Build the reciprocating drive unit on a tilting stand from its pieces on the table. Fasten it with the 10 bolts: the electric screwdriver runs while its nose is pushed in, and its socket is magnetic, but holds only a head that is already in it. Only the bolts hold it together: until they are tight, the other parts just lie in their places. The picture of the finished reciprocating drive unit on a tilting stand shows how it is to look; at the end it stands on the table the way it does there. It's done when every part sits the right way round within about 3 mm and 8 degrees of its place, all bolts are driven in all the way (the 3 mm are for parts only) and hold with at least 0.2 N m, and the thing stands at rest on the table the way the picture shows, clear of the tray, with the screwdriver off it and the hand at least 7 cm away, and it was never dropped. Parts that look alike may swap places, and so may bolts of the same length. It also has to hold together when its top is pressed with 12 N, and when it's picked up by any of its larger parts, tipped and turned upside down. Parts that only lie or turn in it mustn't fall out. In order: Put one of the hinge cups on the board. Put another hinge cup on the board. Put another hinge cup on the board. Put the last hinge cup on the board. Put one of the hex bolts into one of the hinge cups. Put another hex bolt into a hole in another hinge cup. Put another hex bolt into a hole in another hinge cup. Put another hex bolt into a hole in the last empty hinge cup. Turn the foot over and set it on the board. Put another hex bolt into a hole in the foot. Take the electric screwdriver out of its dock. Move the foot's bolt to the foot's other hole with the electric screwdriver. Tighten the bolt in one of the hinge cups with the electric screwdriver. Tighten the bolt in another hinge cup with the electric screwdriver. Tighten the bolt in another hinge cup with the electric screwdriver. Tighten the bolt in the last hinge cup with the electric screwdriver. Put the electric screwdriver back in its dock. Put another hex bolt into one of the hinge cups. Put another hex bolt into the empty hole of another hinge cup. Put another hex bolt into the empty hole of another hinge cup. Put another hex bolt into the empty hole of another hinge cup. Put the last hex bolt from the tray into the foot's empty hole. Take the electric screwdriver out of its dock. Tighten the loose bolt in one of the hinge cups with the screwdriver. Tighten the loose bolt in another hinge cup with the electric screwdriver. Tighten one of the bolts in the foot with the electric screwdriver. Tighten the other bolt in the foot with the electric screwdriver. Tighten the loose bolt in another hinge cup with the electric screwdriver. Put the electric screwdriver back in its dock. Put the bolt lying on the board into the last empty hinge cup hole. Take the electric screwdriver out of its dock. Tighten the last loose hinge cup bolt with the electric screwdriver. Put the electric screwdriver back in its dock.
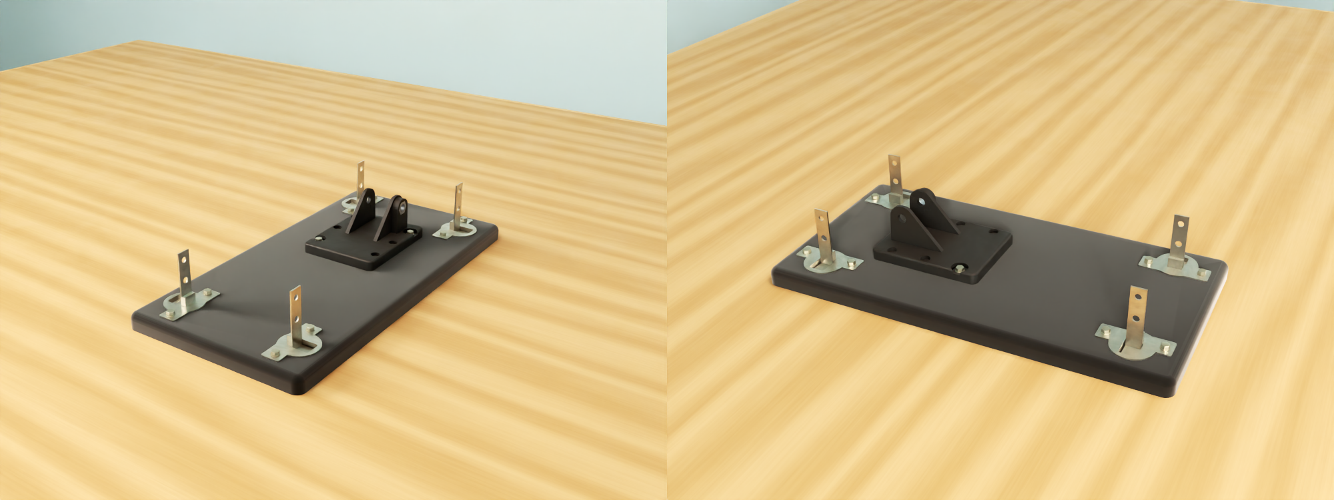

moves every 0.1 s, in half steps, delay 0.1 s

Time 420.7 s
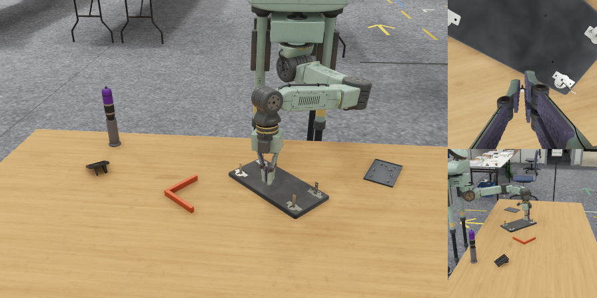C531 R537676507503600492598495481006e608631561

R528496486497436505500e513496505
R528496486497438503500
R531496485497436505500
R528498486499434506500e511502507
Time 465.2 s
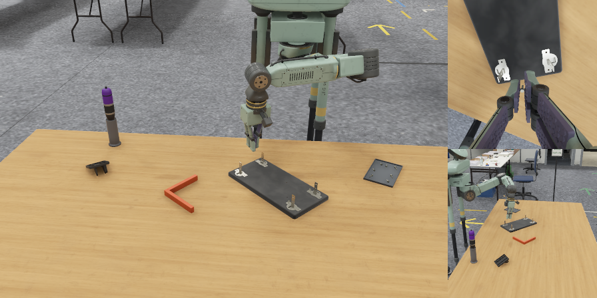C531 R530672550498599511415505447006e617609570

R547518510501458494500
R541522510501462494500e529490526
R527532507501472496500
R514542503500486498500
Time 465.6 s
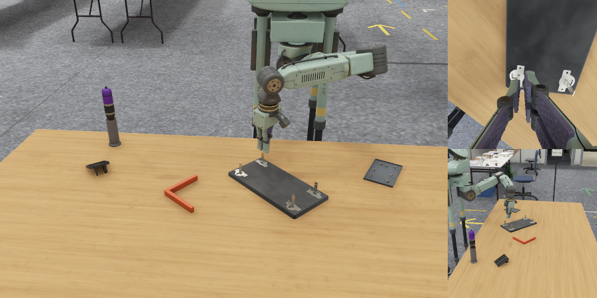C531 R538675551499599512431508428006e623608575

R506548501500494498500
R504542501e501512496
R500526500
R500512500
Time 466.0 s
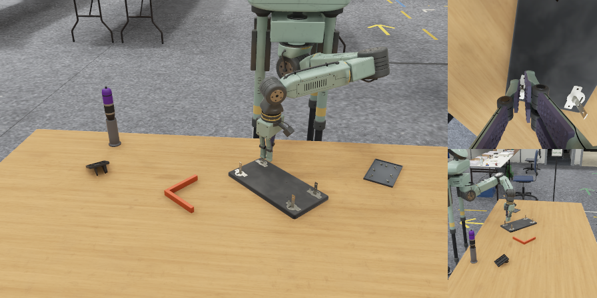C531 R539684551499599512435509425006e624611574

R500502500
hold
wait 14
R498502500
R496506501
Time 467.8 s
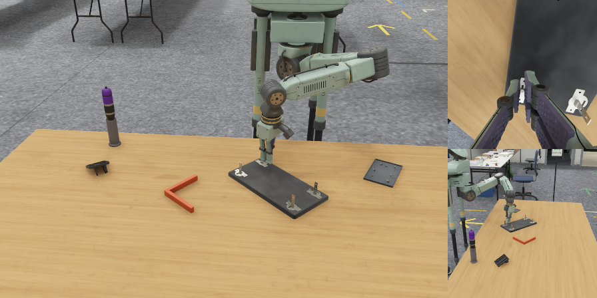C531 R539685551499599512434509425006e624611574

R495510503
R499510504
R501510502
R502510500
